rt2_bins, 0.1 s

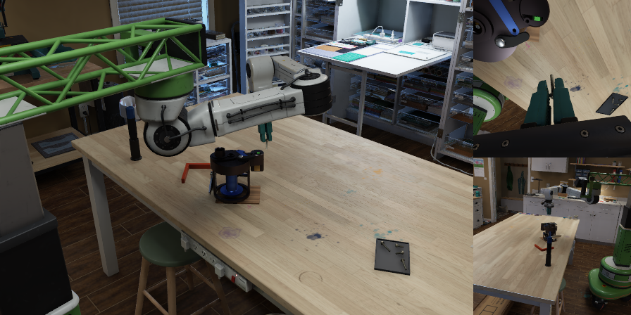R 762 53 252, -5 -17 -98, 85 -52 5, 11. Base. Camera -337 -894 896, 64 63 -44, 69 -72 -2

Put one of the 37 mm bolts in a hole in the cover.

0 128 140 126 135 129 146 255 128 128 128
